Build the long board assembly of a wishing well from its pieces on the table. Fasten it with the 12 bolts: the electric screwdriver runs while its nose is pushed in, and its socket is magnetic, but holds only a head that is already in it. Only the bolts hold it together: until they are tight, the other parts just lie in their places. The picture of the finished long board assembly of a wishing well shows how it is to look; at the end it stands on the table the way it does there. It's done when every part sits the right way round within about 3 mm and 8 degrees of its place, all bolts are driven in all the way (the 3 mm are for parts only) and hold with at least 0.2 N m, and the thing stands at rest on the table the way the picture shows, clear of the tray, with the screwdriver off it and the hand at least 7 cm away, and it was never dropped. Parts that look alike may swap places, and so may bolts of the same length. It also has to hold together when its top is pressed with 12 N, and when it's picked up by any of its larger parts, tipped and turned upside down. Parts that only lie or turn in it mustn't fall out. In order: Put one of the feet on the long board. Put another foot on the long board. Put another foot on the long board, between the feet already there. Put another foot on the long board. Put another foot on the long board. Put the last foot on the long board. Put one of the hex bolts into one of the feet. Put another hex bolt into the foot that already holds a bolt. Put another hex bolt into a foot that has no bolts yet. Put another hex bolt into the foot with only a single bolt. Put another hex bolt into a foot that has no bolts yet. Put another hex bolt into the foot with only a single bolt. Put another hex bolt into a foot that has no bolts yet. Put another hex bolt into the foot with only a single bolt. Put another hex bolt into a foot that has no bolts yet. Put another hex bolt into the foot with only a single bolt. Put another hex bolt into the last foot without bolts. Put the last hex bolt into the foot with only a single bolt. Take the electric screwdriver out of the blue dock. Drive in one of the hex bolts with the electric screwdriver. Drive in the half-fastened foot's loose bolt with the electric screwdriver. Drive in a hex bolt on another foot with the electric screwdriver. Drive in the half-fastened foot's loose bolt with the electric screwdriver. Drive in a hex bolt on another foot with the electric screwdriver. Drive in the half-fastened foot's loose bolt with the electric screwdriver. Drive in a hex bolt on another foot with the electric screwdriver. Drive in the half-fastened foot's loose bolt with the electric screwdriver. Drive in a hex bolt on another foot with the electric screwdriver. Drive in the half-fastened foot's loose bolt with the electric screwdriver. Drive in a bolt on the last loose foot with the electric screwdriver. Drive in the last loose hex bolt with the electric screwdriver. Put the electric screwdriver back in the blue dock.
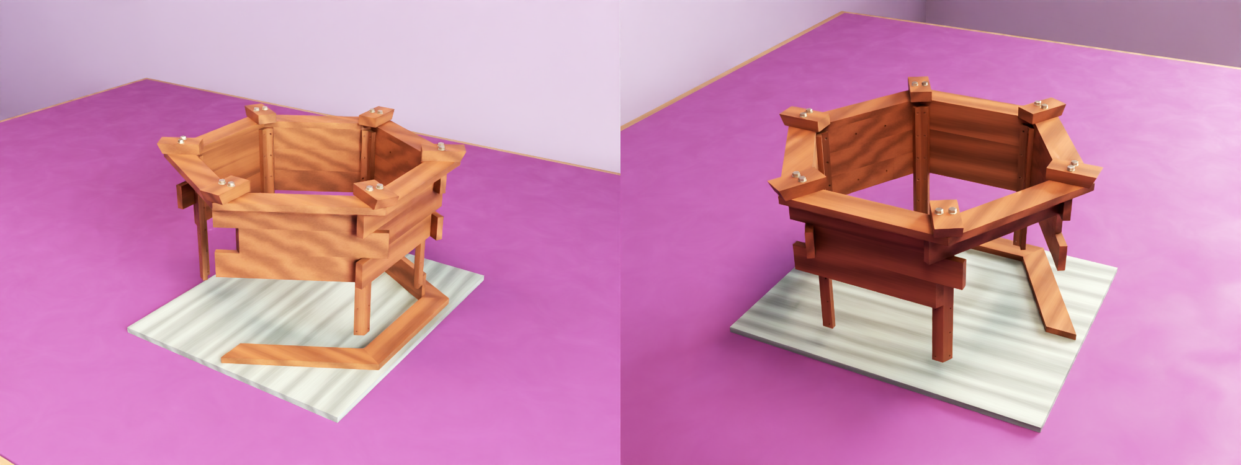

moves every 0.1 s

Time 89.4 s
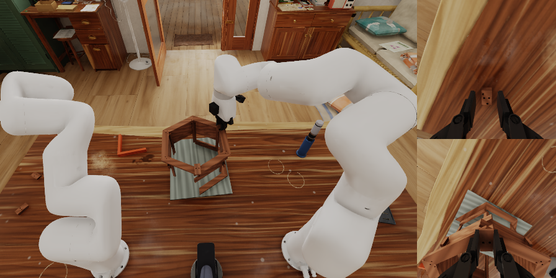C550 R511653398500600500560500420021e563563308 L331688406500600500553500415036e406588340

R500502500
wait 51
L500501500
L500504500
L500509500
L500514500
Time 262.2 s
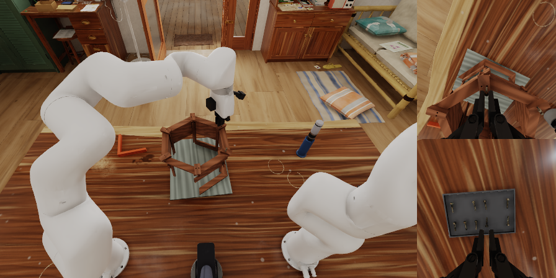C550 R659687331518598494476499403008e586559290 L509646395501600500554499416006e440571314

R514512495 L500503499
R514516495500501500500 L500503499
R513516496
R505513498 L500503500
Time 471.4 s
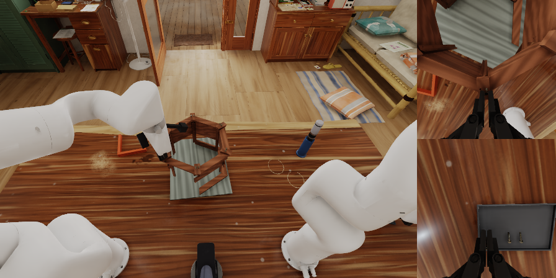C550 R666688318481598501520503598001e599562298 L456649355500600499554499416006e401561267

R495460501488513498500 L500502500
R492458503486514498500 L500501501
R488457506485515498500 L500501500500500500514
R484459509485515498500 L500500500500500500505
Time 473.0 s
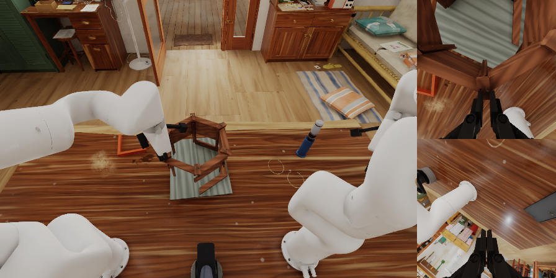C550 R627639336472579445584548527001e581559293 L456648355500600499554499416011e401561267

R460487518486515499500 L509472498
R459490519485516499500 L523466498
R460491518486516498500 L535467497
R459494518486515498500 L544471496
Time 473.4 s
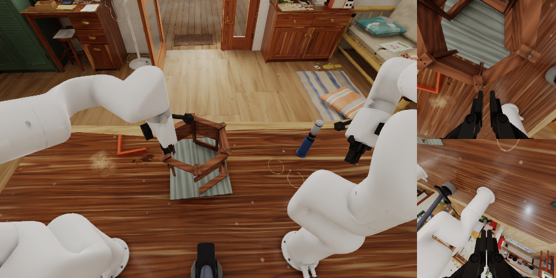C550 R611635343463569438588547499001e584560298 L464636354500600500554500416011e402561268

R460494518486516498500 L549475495
R459496518485516499500 L550481494
R458496518485516498500 L551483495
R458498517486515498500 L552485496
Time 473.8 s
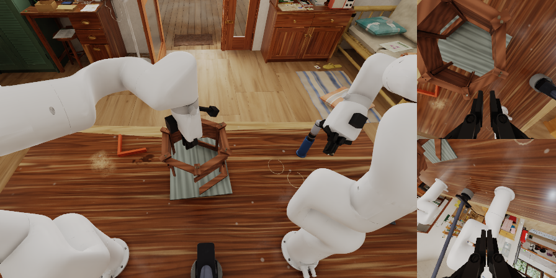C550 R594633350452557434587540471001e586561304 L484627352500600500554500416011e410559276

R457499519486516498500 L554487497
R458501518486516499500 L553489498
R457502517486516498500 L553491499
R457504516486516498500 L554495499
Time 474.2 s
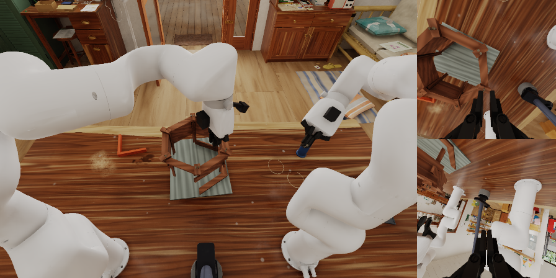C550 R577633357440547435580529447001e587562309 L506622351500600499554500416011e421559287

R457505515486516498500e504502505 L555498499
R458508513486516498500 L554505501
R459510511487516498500 L551510504
R459514507487516498500 L540515507
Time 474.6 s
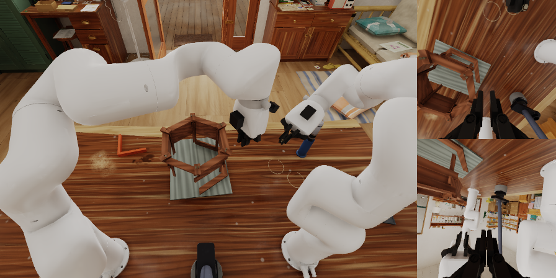C550 R560636363428537441567513427001e588563310 L528623352499600499554499416011e436564299

R461517502487515498500 L529516509
R466515496490512498500 L517513508
R475510492494508499500 L508508504
R484505492 L503502502
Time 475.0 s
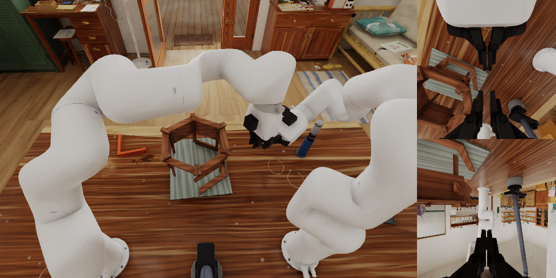C550 R547641362420531448555500416001e586562309 L536628355500600499554499416011e443569304

R490502494
R495500497
hold
L500499500
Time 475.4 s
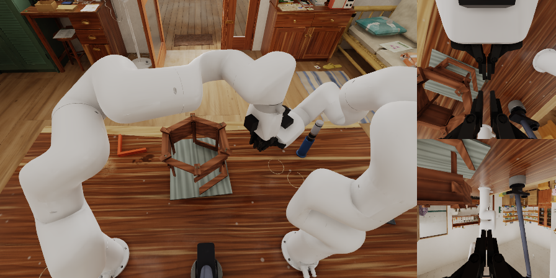C550 R544642360420531449554500416001e584561307 L536629355500600499554499416011e443569304

hold
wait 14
L501502501
L503505502
L505509504
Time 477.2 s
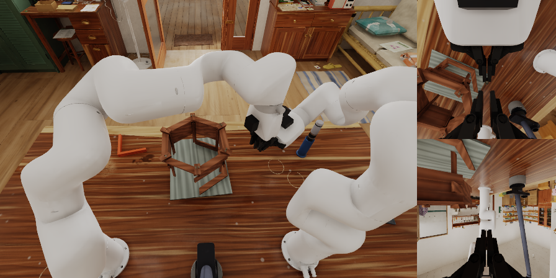C550 R544642360420531449554500416001e584561307 L537630355500600499554499416011e444569304

L506511503
L504511502
L502509500
L501505500
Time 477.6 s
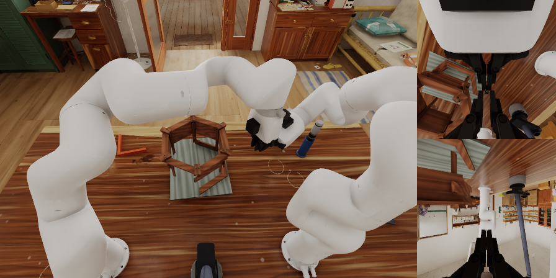C550 R544642360420531449554500416001e584561307 L539634356500600499554499416011e445570305

hold
L500502499
hold
L500500500500500500489
hold
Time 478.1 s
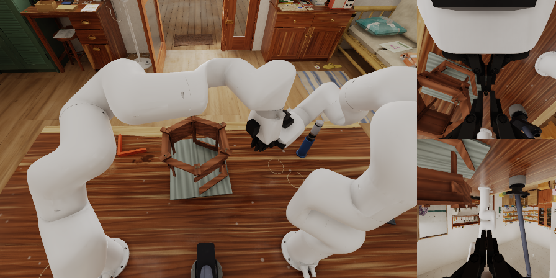C550 R544642360420531449554500416001e584561307 L539634356500600499554499416011e445570305

hold
hold
hold
hold
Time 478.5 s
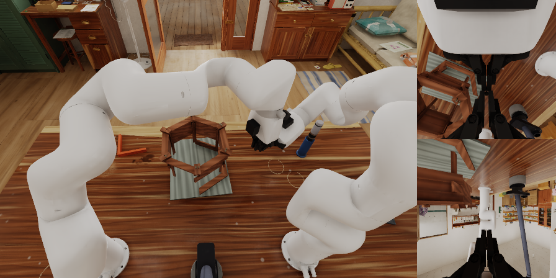C550 R544642360420531449554500416001e584561307 L539634356500600499554499416006e445570305

hold
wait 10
R500500500500500500514
R500500500500500500503
hold
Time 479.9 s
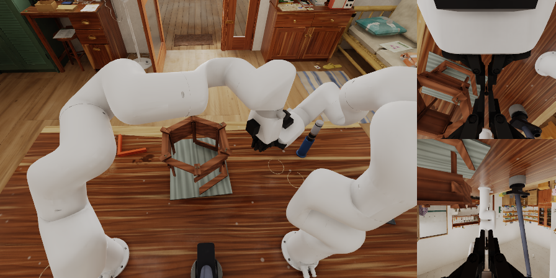C550 R544642360420531449554500416010e584561307 L539634356500600499554499416006e445570305

R502500502 L498499499
R506500504 L494497497
R512498507501499500500 L486493494500503500500
R519493511503497500500 L475489491500509500500
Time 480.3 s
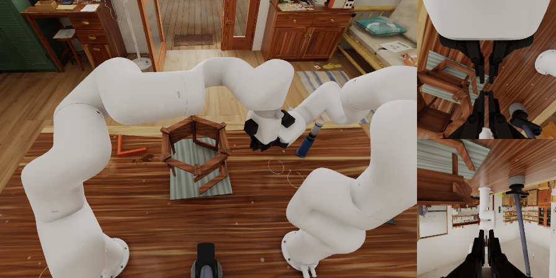C550 R547641361420531448554500416008e585562308 L536633355500600499553499415006e443568304

R525485511506493501500 L462488491500514500500
R529479507510489503500 L455489495500517499500
R533477502512486503500 L449493498500519500500
R536480499513485503500 L448494501500520500500
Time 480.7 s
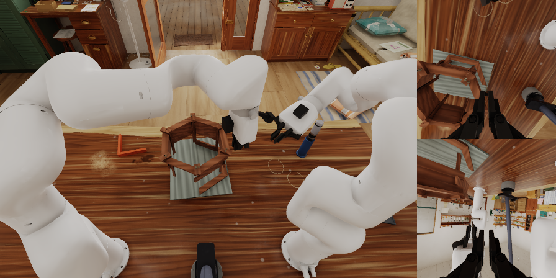C550 R558634364426536442565512425008e588563310 L518629352501600500531500405006e429561294

R538484496513485503500 L448497502499520501500
R540487493513484504500 L448498504499520501500
R542490490513484504500 L448500504499520501500
R541493488513484504500 L450501505500519500500
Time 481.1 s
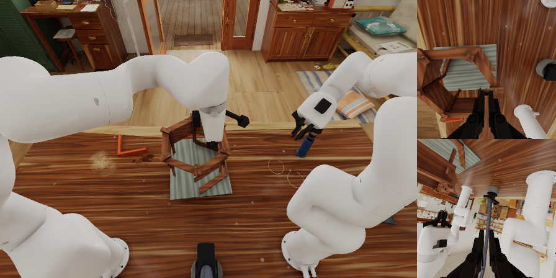C550 R574628362437544436577528444008e589563311 L498628353500600499503499400006e418559283

R542496487514484503500 L449504506500520500500e475500480
R542498488513484503500 L450505507500520500500
R542500488513484503500 L449508508500520501500
R541501487513484503500 L450510509500520501500
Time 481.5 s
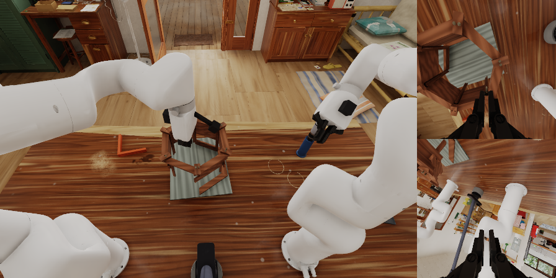C550 R591627357449553433585541468008e590562309 L477630356500600500475500403006e408559275

R541503486514485503500 L451515509500520501500
R540506486514485503500 L452519510500520500500
R539509486513484503500 L462525507500518500500
R539510487514484503500 L473529505500515500500
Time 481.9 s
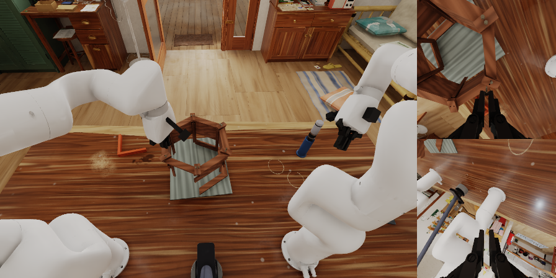C550 R607629352460564434587550495008e589561305 L458638360500600499449499414006e402561270

R539511487514485503500 L487525502500510501500
R539513485514485502500 L494516502
R537514485514484502500 L500506501501501500500
R537516485514484502500
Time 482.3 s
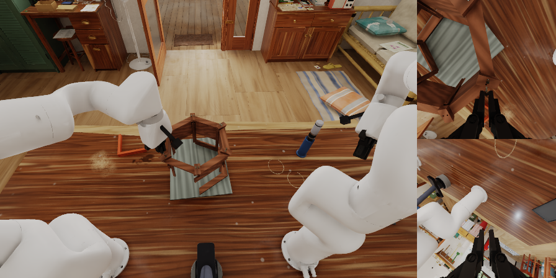C550 R623634346469574441582552522008e586560300 L455645360499600499442499419006e402561270

R535519486514484503500
R534520487514485503500 L500500500
R535521487514485503500
R535521488514485502500
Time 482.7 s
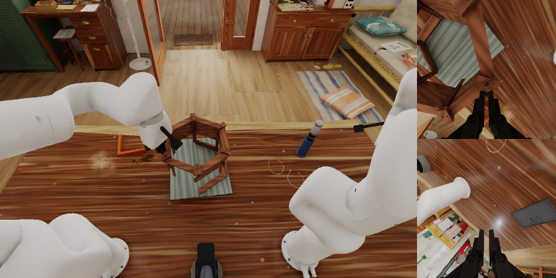C550 R638642340477584450572549549008e585559297 L455646360500600499442499419006e402561270

R533523488514485502500
R532526488514485503500
R531528488514485503500
R530529490515485503500
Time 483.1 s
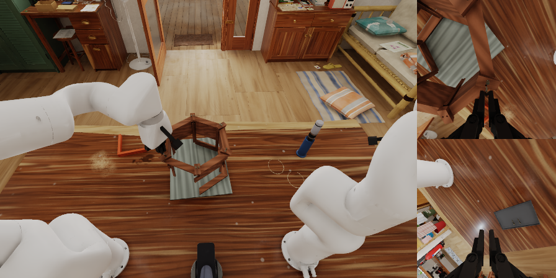C550 R651652335481591462557541571008e586559295 L455646360500600499442499419006e402561270

R528530491515485502500
R528532491514485502500
R525533492514485503500
R525533492514485503500
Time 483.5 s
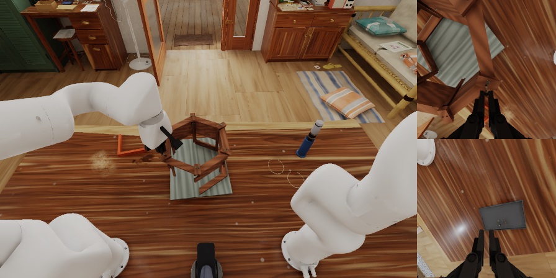C550 R662664332483596477538528588008e590560296 L455646360500600499442499419006e402561270

R524534492515485503500
R522535493515485503500
R520535493514486502500
R516533496513487502500
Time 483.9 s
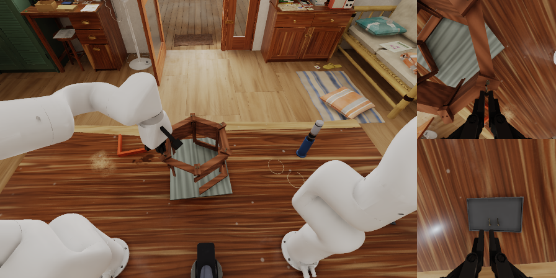C550 R672678329482598492518511598008e599562299 L455646360500600499442499419006e402561270

R512527498510490502500e522508502
R508519498507494501500
R505510499505496500500
hold
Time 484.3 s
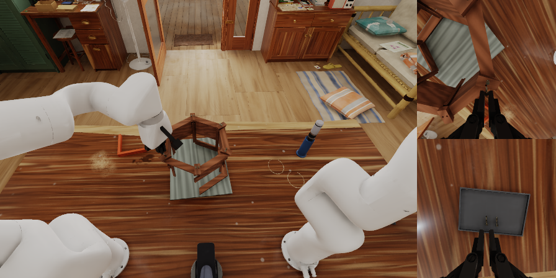C550 R675686328480598501507501600008e606565300 L455646360500600499442499419006e402561270

R500501500
hold
hold
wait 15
R499501500
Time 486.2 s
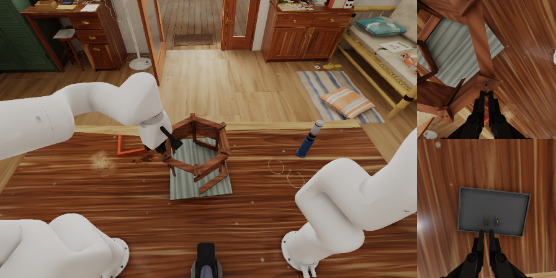C550 R675686328480598501506500600008e606565300 L455646360500600499442499419006e402561270

R498502500
R494505501 L501501500
R490507502500499500500 L501502500
R485511502 L501503499
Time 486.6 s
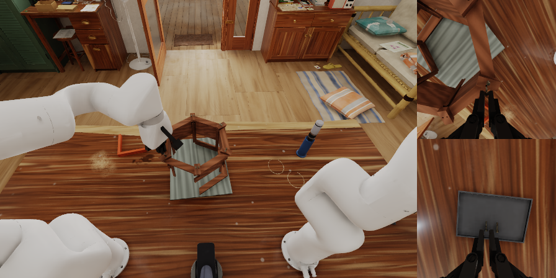C550 R672688328480598501505500600008e606565300 L455646360500600499442499419006e402561270

R484515501500499500500 L500503500
R487516500500499500500 L500503500
R493513500 L500502500
R499508500 L500502500
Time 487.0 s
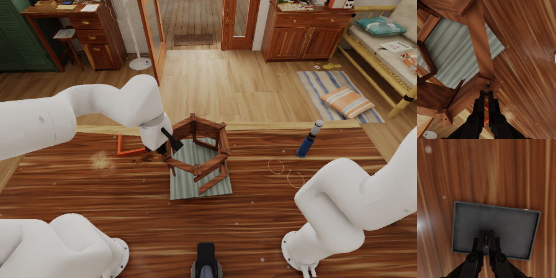C550 R668694328480598501505500600008e606565301 L455647360500600499442499419006e402561271

R500506500
L500501500
hold
R501501499500500500495
hold
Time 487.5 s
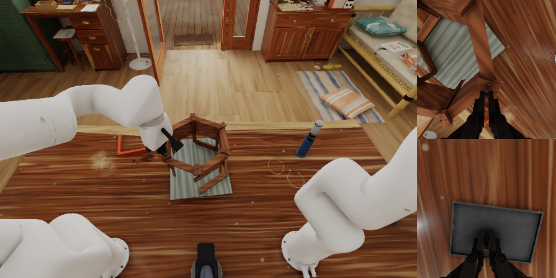C550 R668695328480598501504500600008e607565301 L455647360500600499442499419006e402561271

hold
hold
hold
hold
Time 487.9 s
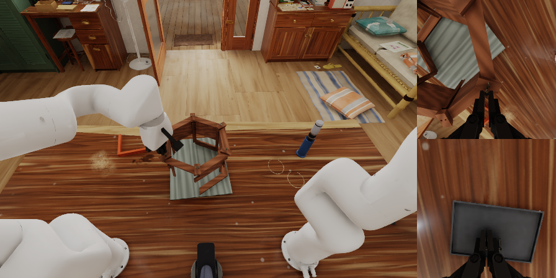C550 R668695328480598501504500600002e607566301 L455647360500600499442499419006e402561271

hold
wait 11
R500497500 L500501500
R500493500 L500502500
R501482500498502499500 L500504500
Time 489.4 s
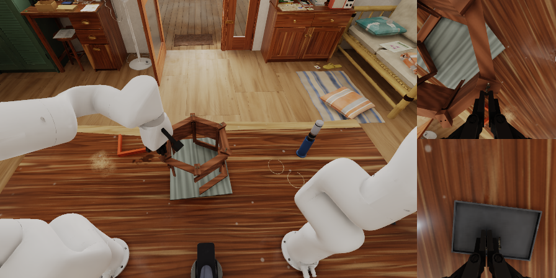C550 R668693328480598501505500600002e606565301 L455648360500600499442499419006e402561271

R500472500495505499500 L500504500
R500463502491509498500 L500504500
R497460502488513498500 L500503500
R494458503486514497500
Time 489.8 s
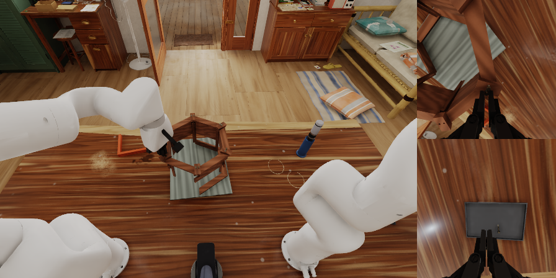C550 R668678329483598491519512597002e598562298 L455649360499600499442499419006e403560271

R491459503486515497500 L500501500500500500515
R488460505486515497500 L500500500500500500505
R484461505486515497500
R480463507486515497500
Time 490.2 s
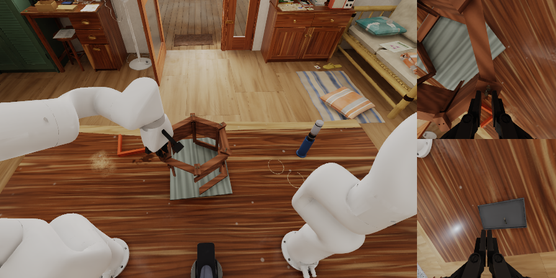C550 R662663330485596476540528587002e589560295 L455649360499600499442499419013e403560271

R478465509486515497500
R474467511485515497500
R472469511486515498500
R469472511486515498500
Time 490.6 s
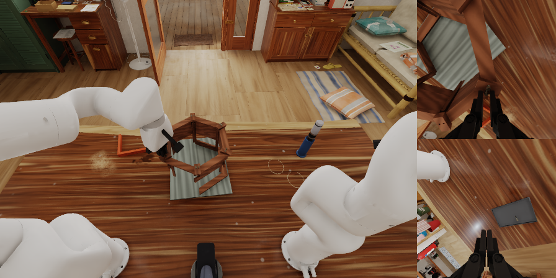C550 R652649334483591462559541570002e585559294 L455649360499600499442499419011e403560271

R468473512486515498500
R466476513486514498500
R464477514485515497500
R463478514485515497500 L500497500
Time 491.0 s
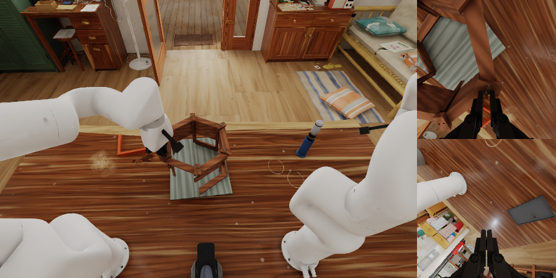C550 R638640339478583449573548548002e584559296 L455649360499600499442499419011e403560271

R462481514486515498500 L500491500500499500500
R461483515486516498500 L506479500500495500500
R460486516486516498500 L514469499500490500500
R460489515486515498500 L527466496500485500500
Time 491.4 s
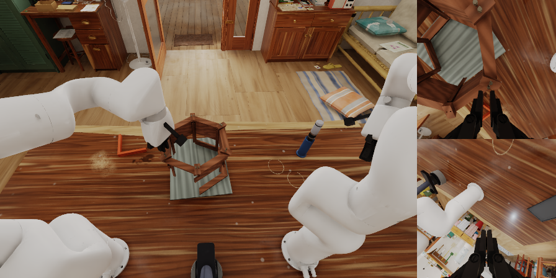C550 R623633345470574440583551521002e586560299 L458640360500600500450500413011e402561270

R460489515486515497500 L537468492500481500500
R460490514486515497500 L544474490500480500500
R460491514486515497500 L547476491500479500500
R461493513486515498500 L547480492499480500500
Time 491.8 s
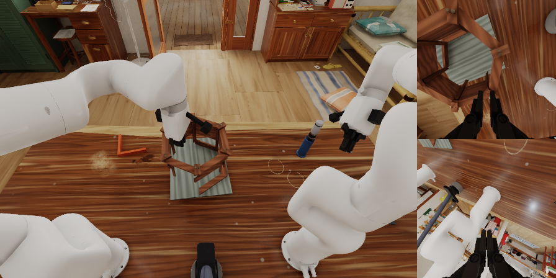C550 R607629351461564434588548494002e587561304 L476629356500600500477500403011e407560273

R460495514486516498500 L549481491499480500500
R459496514486516498500 L550484492500480500500
R458498513486515497500 L552488493500480500500
R458500512487515497500 L554490494500479500500
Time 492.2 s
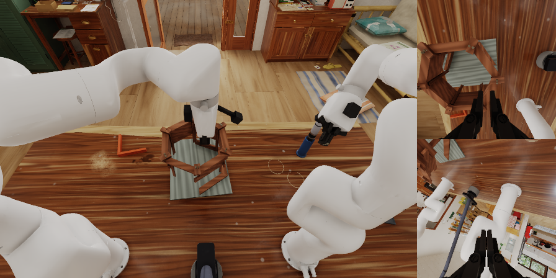C550 R590628356450553432586539467002e589562308 L497623353500600499506499400011e416559282

R458501512487515497500 L553492494500480500500
R457503512487516498500 L554495495500480500500
R456506512487516498500 L555499497500480499500
R457509511487516497500 L555504499500479499500
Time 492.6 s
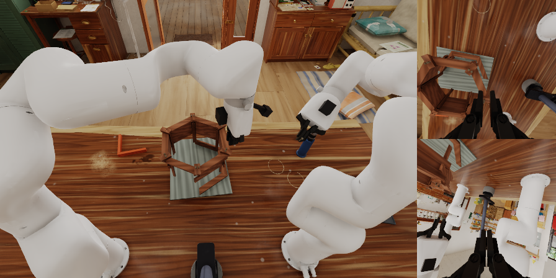C550 R573629361438543435578528444002e588563310 L519622352500600499534499406011e428561293

R458511509486516497500 L553508502500480500500
R459513508487516497500 L543513506500484500500
R460517507487516497500 L531518509501488500500
R463521504487516497500 L518515509501493499500
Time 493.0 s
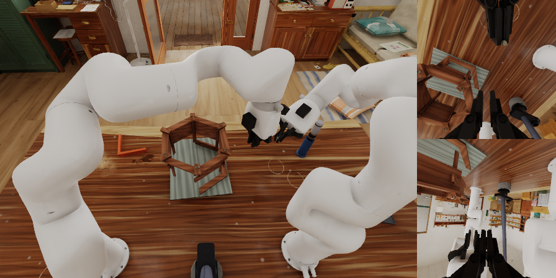C550 R557635364427535441565511425002e587563311 L535627354499600499553500415011e441568303

R467524500487516497500 L510509505
R472519495491512497500
R478511491496507498500
R485504492499503499500 L500500500
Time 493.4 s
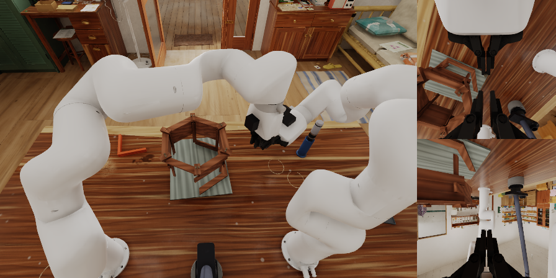C550 R546641361420531448554500416002e585562309 L537628355500600499554499416011e443569305

R491502494
hold
hold
R500500500
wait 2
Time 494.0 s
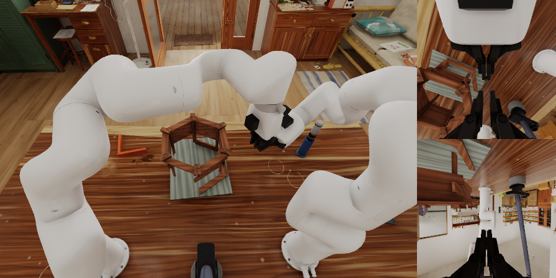C550 R544642360420531449554500416002e584561307 L537628355500600499554499416011e443569305

hold
hold
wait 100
L500501500
L501502501
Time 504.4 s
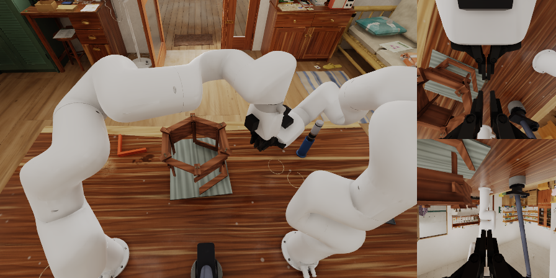C550 R544642360420531449554500416002e584561307 L537629355500600499554499416011e443569305

L502505502
L505509503
L505512504
L503512503
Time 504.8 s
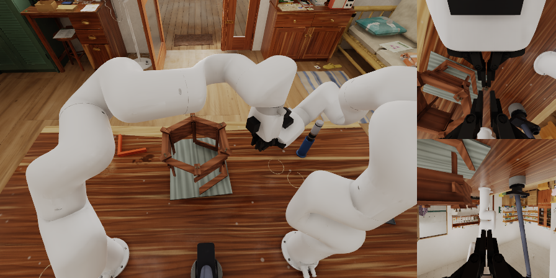C550 R544642360420531449554500416002e584561307 L538632356500600499554499416011e445570306

L501508501
L500505500
L500503500
hold
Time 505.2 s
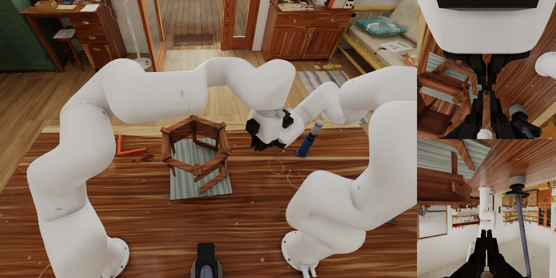C550 R544642360420531449554500416002e584561307 L539634357500600499554499416011e445570306

hold
L500501500500500500489
hold
hold
hold
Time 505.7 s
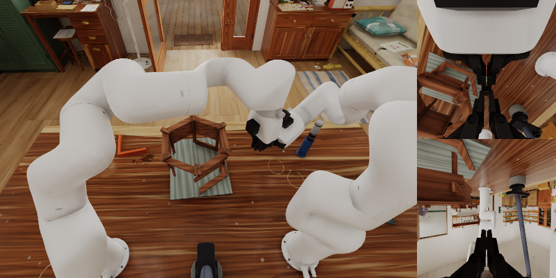C550 R544642360420531449554500416002e584561307 L539635357500600499554499416007e445570306

hold
hold
hold
hold
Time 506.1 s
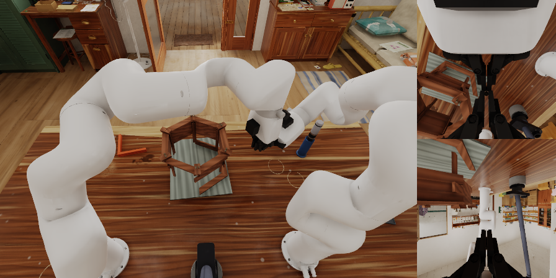C550 R544642360420531449554500416002e584561307 L539635357500600499554499416006e445570306

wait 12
R500500500500500500514
R500500500500500500503
R502500500 L498499499
R505500502 L496497496
